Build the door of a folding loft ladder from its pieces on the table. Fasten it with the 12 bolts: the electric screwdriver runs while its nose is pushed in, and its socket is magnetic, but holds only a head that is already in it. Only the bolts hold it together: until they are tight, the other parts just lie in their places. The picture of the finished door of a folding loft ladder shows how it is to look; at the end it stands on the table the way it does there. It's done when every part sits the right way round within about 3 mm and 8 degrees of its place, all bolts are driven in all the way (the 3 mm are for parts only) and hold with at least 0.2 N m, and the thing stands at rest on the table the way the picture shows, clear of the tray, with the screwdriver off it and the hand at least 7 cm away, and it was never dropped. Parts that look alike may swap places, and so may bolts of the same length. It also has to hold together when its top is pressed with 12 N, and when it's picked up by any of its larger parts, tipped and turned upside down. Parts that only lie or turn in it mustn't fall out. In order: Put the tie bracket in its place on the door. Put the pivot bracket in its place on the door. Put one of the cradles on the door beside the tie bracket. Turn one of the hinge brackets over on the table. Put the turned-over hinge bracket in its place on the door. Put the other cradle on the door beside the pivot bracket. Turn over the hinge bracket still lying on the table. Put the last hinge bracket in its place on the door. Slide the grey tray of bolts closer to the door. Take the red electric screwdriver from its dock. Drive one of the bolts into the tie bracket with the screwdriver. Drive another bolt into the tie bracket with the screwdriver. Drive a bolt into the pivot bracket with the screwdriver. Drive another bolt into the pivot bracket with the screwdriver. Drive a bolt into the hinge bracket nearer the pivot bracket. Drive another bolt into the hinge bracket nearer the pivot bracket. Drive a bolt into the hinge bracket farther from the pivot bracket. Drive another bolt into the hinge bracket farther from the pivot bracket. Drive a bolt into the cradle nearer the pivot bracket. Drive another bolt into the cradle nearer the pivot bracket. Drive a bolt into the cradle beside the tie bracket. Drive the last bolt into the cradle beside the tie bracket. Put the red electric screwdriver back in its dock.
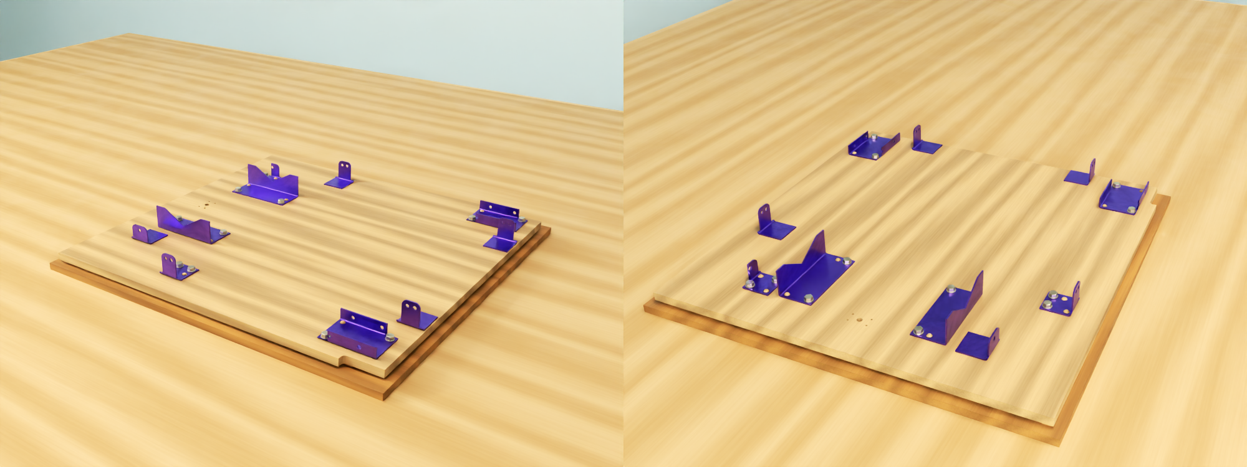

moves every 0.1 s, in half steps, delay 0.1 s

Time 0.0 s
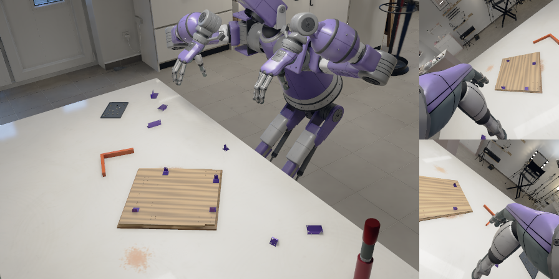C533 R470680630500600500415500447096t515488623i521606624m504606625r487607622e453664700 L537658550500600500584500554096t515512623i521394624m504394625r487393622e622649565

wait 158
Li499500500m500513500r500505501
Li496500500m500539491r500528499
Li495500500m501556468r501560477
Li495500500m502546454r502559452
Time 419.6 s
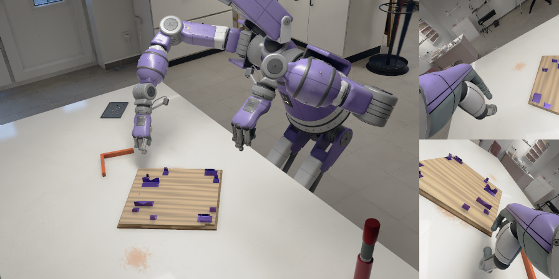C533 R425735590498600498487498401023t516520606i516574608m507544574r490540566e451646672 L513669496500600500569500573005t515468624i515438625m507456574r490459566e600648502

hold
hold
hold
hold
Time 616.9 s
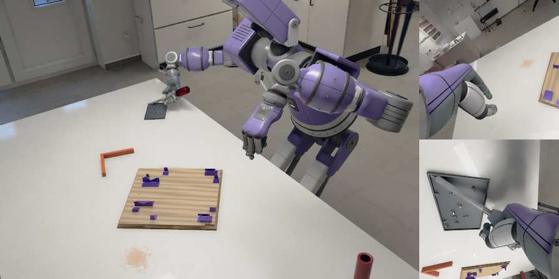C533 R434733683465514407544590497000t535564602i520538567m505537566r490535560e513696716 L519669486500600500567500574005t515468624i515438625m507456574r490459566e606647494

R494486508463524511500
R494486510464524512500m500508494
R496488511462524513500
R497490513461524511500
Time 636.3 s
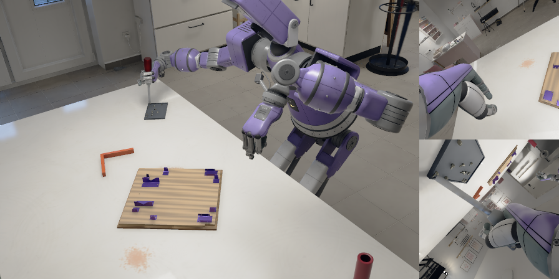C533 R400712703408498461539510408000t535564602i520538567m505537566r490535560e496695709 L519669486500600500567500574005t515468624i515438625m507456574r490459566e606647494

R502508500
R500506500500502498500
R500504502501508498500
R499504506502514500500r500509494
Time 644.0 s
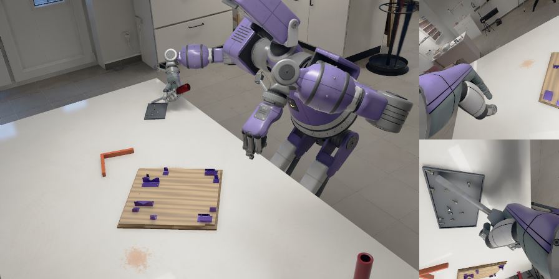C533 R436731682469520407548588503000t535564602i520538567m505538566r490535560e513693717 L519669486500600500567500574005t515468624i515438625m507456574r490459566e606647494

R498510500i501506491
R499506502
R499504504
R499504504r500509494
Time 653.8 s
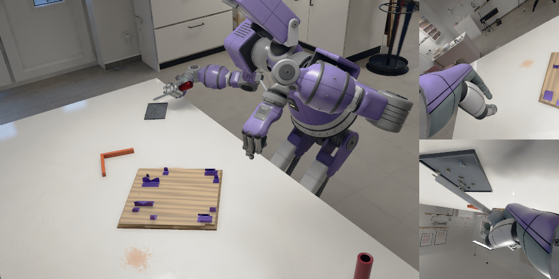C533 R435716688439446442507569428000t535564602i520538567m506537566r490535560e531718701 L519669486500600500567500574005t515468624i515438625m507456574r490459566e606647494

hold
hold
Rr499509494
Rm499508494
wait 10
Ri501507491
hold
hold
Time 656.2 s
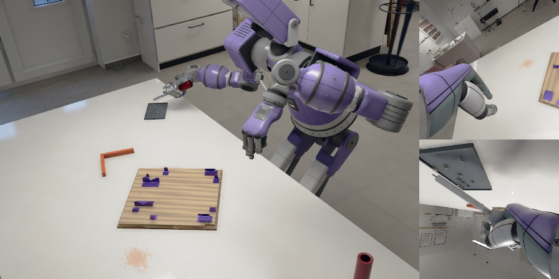C533 R435714686438446442509568427000t535564602i520538567m505537566r490535560e531718701 L519669486500600500567500574005t515468624i515438625m507456574r490459566e606647494

R494456431494488481500i500507491
R494454411493486479500m500508494
R491454399495484477500
R490456396494482475500r500509494
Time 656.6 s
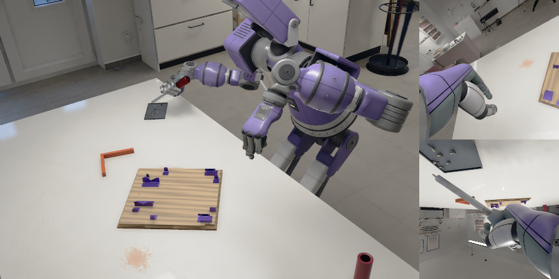C533 R434706670437452439524563426000t535564602i520538567m506538566r490535560e531717702 L519669486500600500567500574005t515468624i515438625m507456574r490459566e606647494

R488460396494482473500
R486464394496482474500
R483470391498482474500m499508494
R483476393498482474500
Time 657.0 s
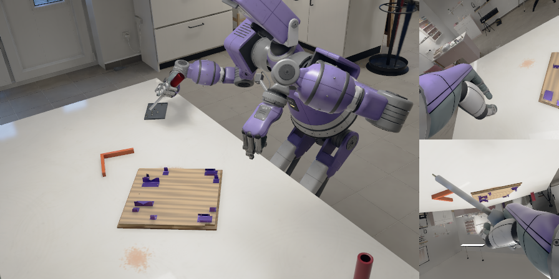C533 R431698648437460433543554428000t535564602i520538567m506538566r491535560e525714704 L519669486500600500567500574005t515468624i515438625m507456574r490459566e606647494

R483480393498482474500r499509494
R484482395500484473500
R484484395500484475500i501507491
R483488393500482475500
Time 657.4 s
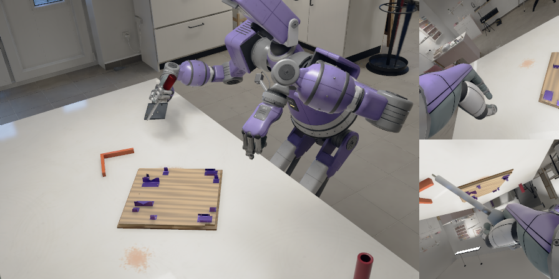C533 R428695625440471426561543433000t535564602i520538567m505538566r491536560e511710704 L519669486500600500567500574005t515468624i515438625m507456574r490459566e606647494

R481492393502484475500
R481494393502484475500
R483496393504484474500e418490447
R483500389504484474500m500508494
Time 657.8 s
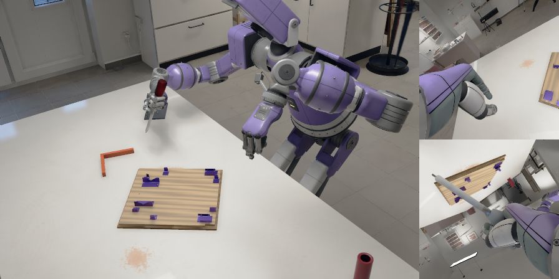C533 R425694602445480419575531442000t535564602i520538567m505538566r491536560e493706699 L519669486500600500567500574005t515468624i515438625m507456574r490459566e606647494

R480504388505484476500
R480506388505484476500
R481508390507486478500
R482508387507486478500
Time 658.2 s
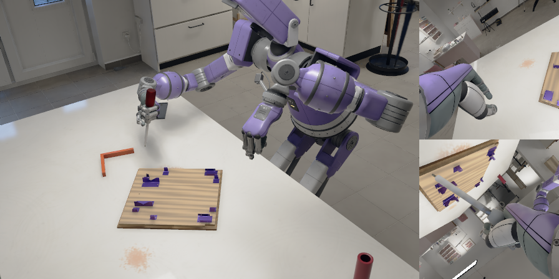C533 R421695578452491413586518452000t535564602i520538567m505538566r491536560e478706682 L519669486500600500567500574005t515468624i515438625m507456574r490459566e606647494

R483512393507486478500
R485518401508488480500r499509493
R486522413507488484500
R490526430505492487500
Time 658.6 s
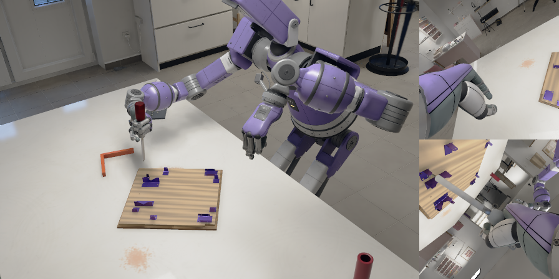C533 R419699556461501408592507461000t535564602i520538567m505538566r491535560e468705661 L519669486500600500567500574005t515468624i515438625m507456574r490459566e606647494

R493526450504494491500
R497526470505496495500
R497520488
R499514496501500498500r498509494
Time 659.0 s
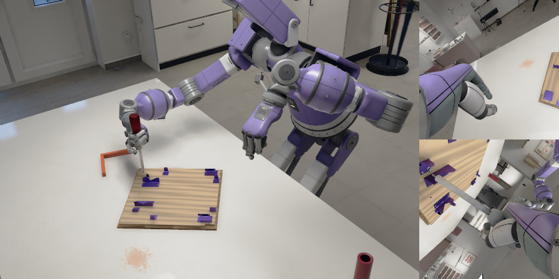C533 R417705547465505406594503465000t535564602i520538567m505538566r491535560e466703648 L519669486500600500567500574005t515468624i515438625m507456574r490459566e606647494

R500508500
R502502500502502500500i501507492
Rr499509494
R500498500502500500500
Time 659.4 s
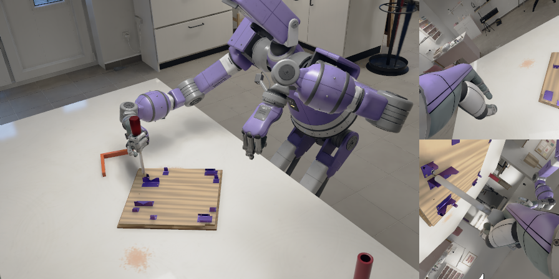C533 R417706547464505407593503464000t535564602i520538567m505538566r490535560e466704647 L519669486500600500567500574005t515468624i515438625m507456574r490459566e606647494

hold
hold
Rm501508494
Rr500509494
hold
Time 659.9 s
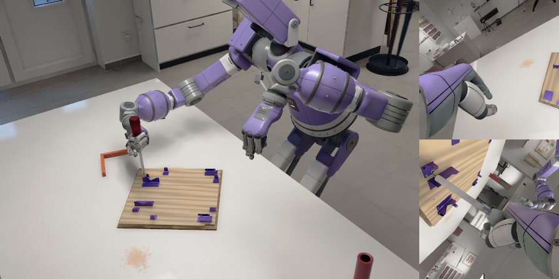C533 R417706547464505407593503465000t535564602i520538567m506538566r490535560e466704647 L519669486500600500567500574005t515468624i515438625m507456574r490459566e606647494

hold
hold
Rm499508494
hold
hold
hold
Ri501506491
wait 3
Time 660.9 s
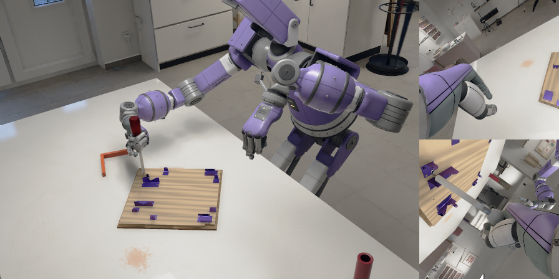C533 R417706547464505407593503465000t535564602i520538567m505538566r491535560e466704647 L519669486500600500567500574005t515468624i515438625m507456574r490459566e606647494

Rr498509494
hold
hold
Ri500507491
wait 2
Rm500508493r500509493
hold
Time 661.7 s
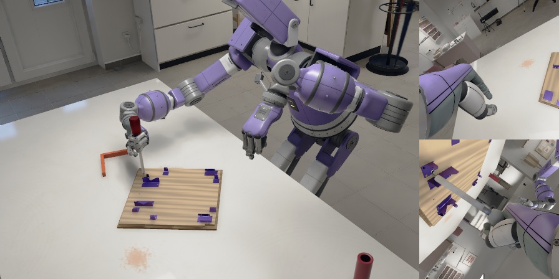C533 R417706547464505407593503465000t535564602i520538567m505538566r490536560e466704647 L519669486500600500567500574005t515468624i515438625m507456574r490459566e606647494

hold
hold
Rm500508494
Rr499509494
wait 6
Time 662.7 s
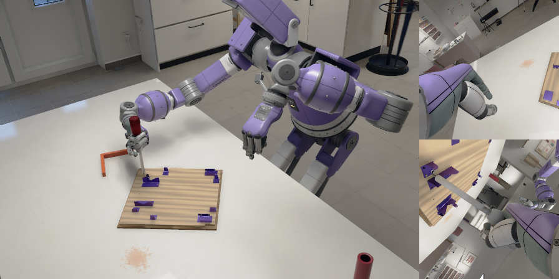C533 R417706547464505407593503465000t535564602i520538567m506537566r490535560e466704647 L519669486500600500567500574005t515468624i515438625m507456574r490459566e606647494

hold
R502500500
R502504500
R502508500i501507492
R502514500
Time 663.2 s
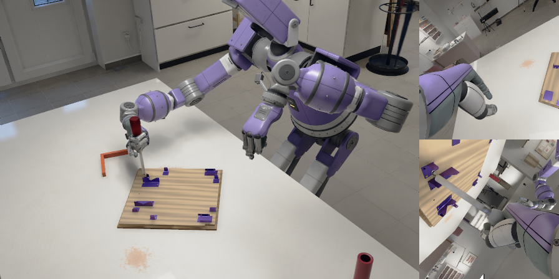C533 R418707547464505407593503465000t535564602i520538567m506537566r490535560e466704647 L519669486500600500567500574005t515468624i515438625m507456574r490459566e606647494

R504514499
R504508499502500501500
R502504500
hold
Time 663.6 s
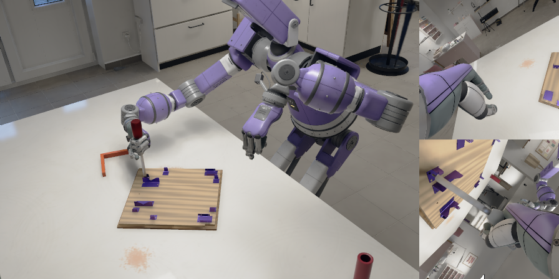C533 R418709547464505407593504465000t535564602i520538567m506537566r490535560e467705647 L519669486500600500567500574005t515468624i515438625m507456574r490459566e606647494

R500502502
R499502502
R499504502
R500504500
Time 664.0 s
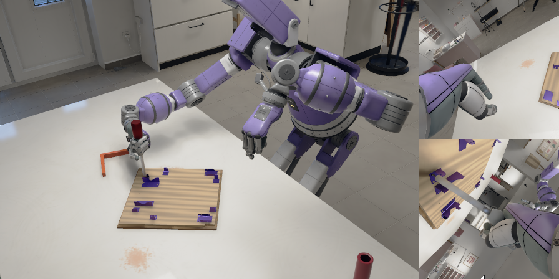C533 R418710547464505407593504465000t535564602i520538567m506537566r490535560e467705647 L519669486500600500567500574005t515468624i515438625m507456574r490459566e606647494

Rm500508495
hold
hold
Rr499509494
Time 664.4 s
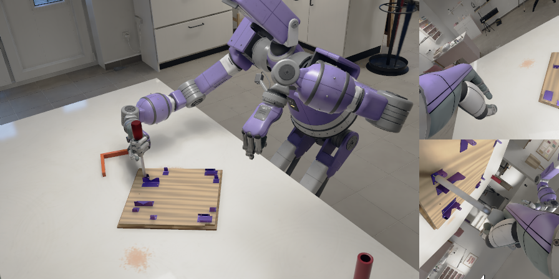C533 R418711547464505407593504465000t535564602i520538567m506538566r490535560e467705647 L519669486500600500567500574005t515468624i515438625m507456574r490459566e606647494

Ri501506491
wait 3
Rm500508494
R500506500
R500516500
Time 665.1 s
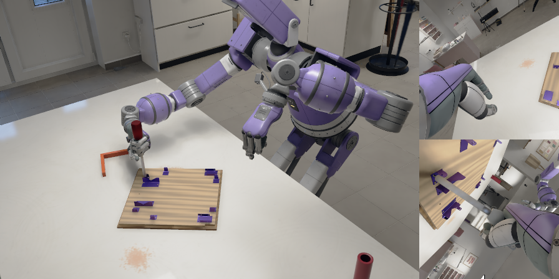C533 R418711547464505407593504465000t535564602i520538567m506538566r490535560e467705647 L519669486500600500567500574005t515468624i515438625m507456574r490459566e606647494

R500520500
R502524500m499508494
hold
R500516502
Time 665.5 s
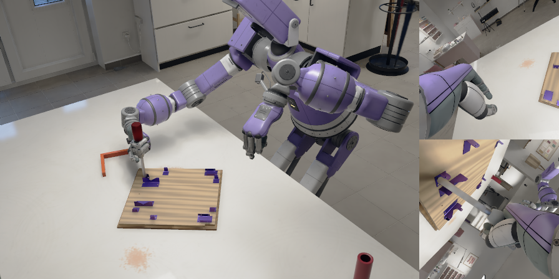C533 R418712547464505407593503465000t535564602i520538567m505538566r490536560e467705646 L519669486499600500567500574005t515468624i515438625m507456574r490459566e606647494

R500514502
hold
hold
Rm501508494
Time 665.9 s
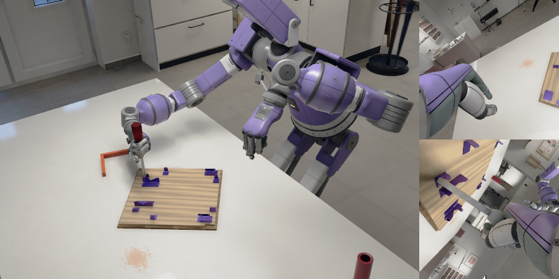C533 R418713547464507407593504465000t535564602i520538567m505538566r490536560e467705646 L519669486500600500567500574005t515468624i515438625m507456574r490459566e606647494

hold
hold
hold
hold
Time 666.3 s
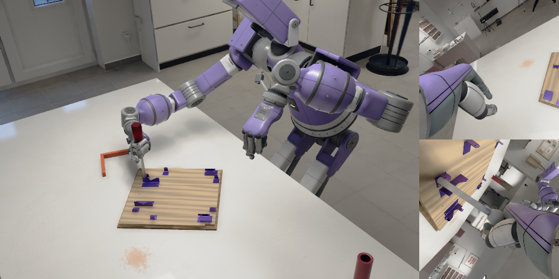C533 R418713547464506407593504465000t535564602i520538567m506538566r490536560e467705646 L519669486500600500567500574005t515468624i515438625m507456574r490459566e606647494

R502514501
hold
hold
R500514502
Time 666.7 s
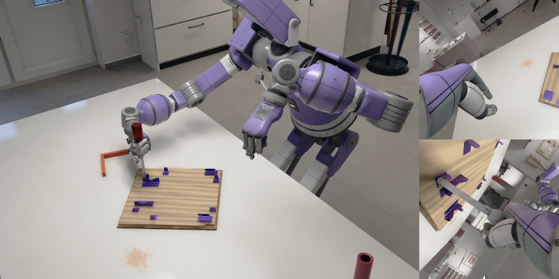C533 R418713547464506407593504465000t535564602i520538567m506538566r490536560e467705646 L519669486500600500567500574005t515468624i515438625m507456574r490459566e606647494

hold
Ri500507492
hold
hold
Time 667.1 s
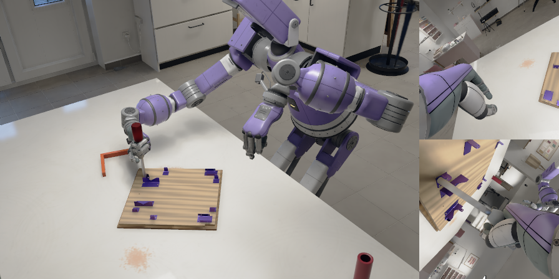C533 R418713547465506407593504465000t535564602i520538567m506538566r490536560e467705646 L519669486500600500567500574005t515468624i515438625m507456574r490459566e606647494

hold
R502514501
Rm500507493
hold
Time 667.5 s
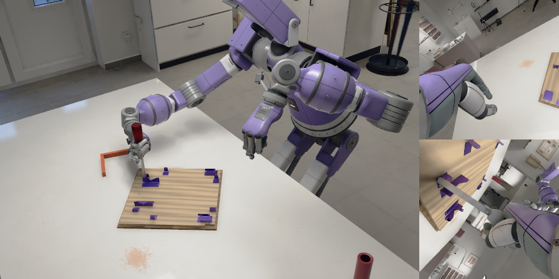C533 R418713547464506407593504465000t535564602i520538567m506538566r490536560e467705646 L519669486500600500567500574005t515468624i515438625m507456574r490459566e606647494

R500514502
hold
Ri501506491
hold
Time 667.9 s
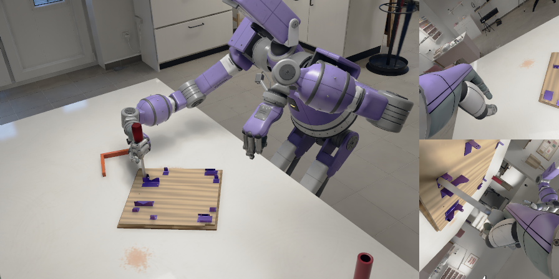C533 R418713547465506407593504465000t535564602i520538567m506537566r490536560e467705646 L519669486500600500567500574005t515468624i515438625m507456574r490459566e606647494

hold
Rr500509493
hold
Rm500508494
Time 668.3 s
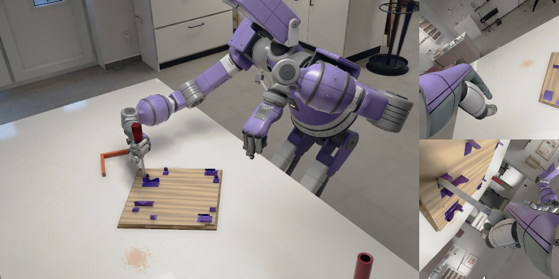C533 R418713547465506407594504465000t535564602i520538567m506537566r490535560e467705646 L519669486500600500567500574005t515468624i515438625m507456574r490459566e606647494

hold
R502514501e496494511
hold
hold
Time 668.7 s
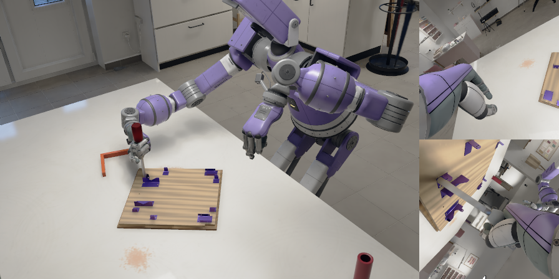C533 R418713547465506407593504465000t535564602i520538567m505537566r491535560e467704647 L519669486499600500567500574005t515468624i515438625m507456574r490459566e606647494

hold
hold
Rr499509494
hold
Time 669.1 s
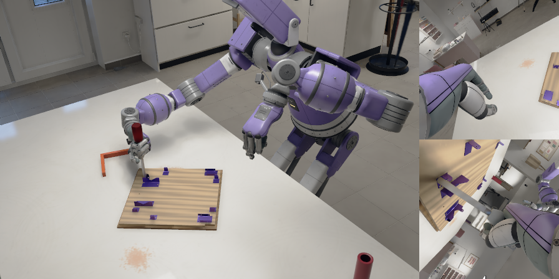C533 R418713547465506407594504465000t535564602i520538567m505537566r491535560e466704647 L519669486500600500567500574005t515468624i515438625m507456574r490459566e606647494

hold
Rm500508495
hold
hold
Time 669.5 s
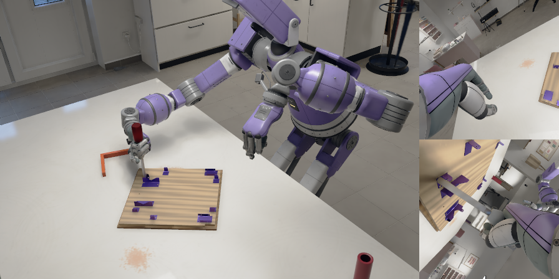C533 R418713547465506407594504465000t535564602i520538567m505537566r490535560e466704647 L519669486500600500567500574005t515468624i515438625m507456574r490459566e606647494

Ri501507492
hold
hold
hold
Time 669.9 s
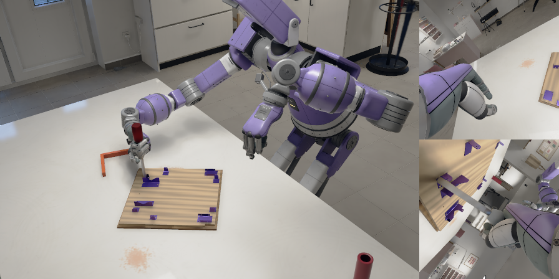C533 R418713547465506407593504465000t535564602i520538567m505538566r490535560e466704647 L519669486500600500567500574005t515468624i515438625m507456574r490459566e606647494

hold
Rm500508494
hold
hold
